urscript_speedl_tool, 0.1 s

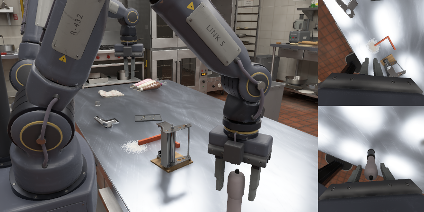R 154 328 492, 0 100 0, 84 0 -54, 56. L -121 214 1138, 0 100 0, 100 0 -6, 13. Base. Camera 529, 0 30 96, 100 0 0

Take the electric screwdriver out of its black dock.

speedl(in_tool([-0.004, 0.001, 0.004, 0.00, 0.00, 0.00]), a=5) # right
rq_move(126) # right
speedl(in_tool([0.000, 0.000, 0.000, 0.00, 0.00, 0.00]), a=5) # left
rq_move(224) # left
set_base([0.000, 0.000, 0.00])
